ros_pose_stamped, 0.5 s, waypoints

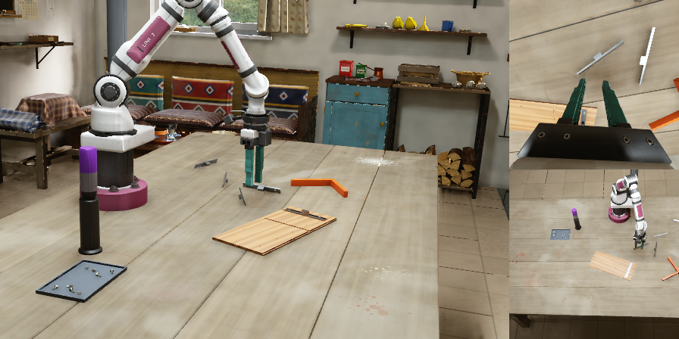R 335 138 823, 1 0 -100, 30 95 1, 32. Camera 752 -1339 1242, -26 93 -25, 96 28 4
pose: {position: {x: 0.3345, y: 0.1382, z: 0.8232}, orientation: {x: 0.154, y: 0.988, z: 0.002, w: 0.006}}
gripper: {position: 0.0317}

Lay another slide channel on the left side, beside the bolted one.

pose: {position: {x: 0.2793, y: 0.1486, z: 0.8018}, orientation: {x: -0.180, y: 0.984, z: 0.004, w: 0.000}}
